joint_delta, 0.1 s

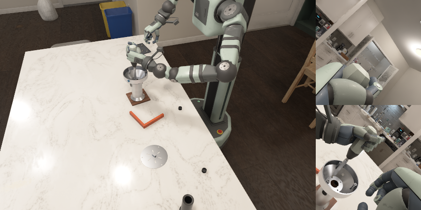R joints 148 -9 50 126 36 21 31, 433 56 1043, 15 18 -97, 97 18 19, 6, tips 15 26 90, 15 53 92, 5 37 62, -8 34 56. L joints 49 54 106 98 -24 -19 -22, 555 109 1090, 2 -98 22, -98 -6 -17, 0, tips 31 -50 88, 17 -30 66, 5 -27 62, -7 -24 59. Torso joints 766. Base. Camera 732 1052 1613, -23 -68 -70, -95 32 -1

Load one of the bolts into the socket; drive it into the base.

R500500500500500500500499t500500500i500500500m500500500r500500500 L502498499500501502499500t498489494i500494477m500491483r500489482 B500500500
